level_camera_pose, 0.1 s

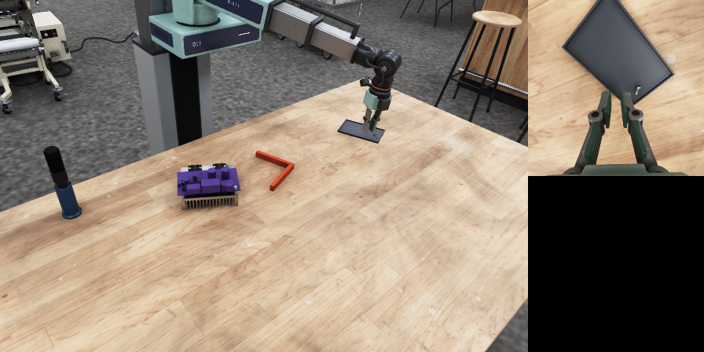R 387 674 1171, -3 100 6, 94 1 35, 13. Base. Camera 723, 3 61 79, 100 -4 0
R597669543497600506594501535013 B500500500

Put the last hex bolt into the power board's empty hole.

R604671548499600503598501521013
